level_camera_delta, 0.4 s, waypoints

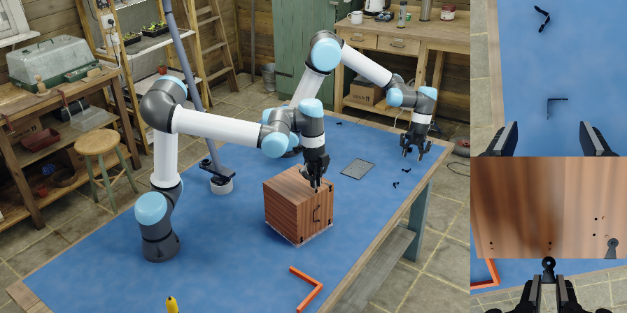R 192 918 1231, 5 100 -7, 81 0 59, 14. L 673 1105 1616, -20 95 -25, -69 4 72, 59. Camera 1183, -5 54 84, 100 10 0

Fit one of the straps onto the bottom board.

R500500500500500500496 L506504504501500499500
